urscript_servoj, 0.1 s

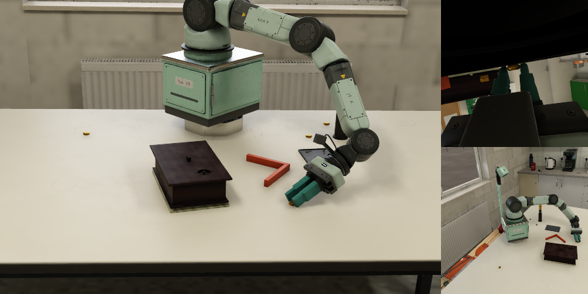R joints -6 89 -23 56 -37 67 -45, 522 -266 18, -30 -83 -47, 94 -34 0, 20. Camera 1315 -1418 710, -62 69 -38, 74 68 2
servoj([-0.1003, 1.5598, -0.3987, 0.9759, -0.6459, 1.1664, -0.7902])
rq_move(201)

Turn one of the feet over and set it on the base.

servoj([-0.0965, 1.5551, -0.3956, 0.9836, -0.6445, 1.1540, -0.7907])
rq_move(209)
